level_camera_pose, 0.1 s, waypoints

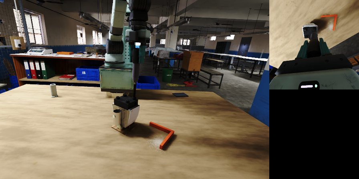R 11 69 614, -1 100 1, 87 1 -50, 37. Camera 413, 1 32 95, 100 -4 0
R503517403499600501587501450037

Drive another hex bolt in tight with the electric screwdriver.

R503518403500600501586501450000
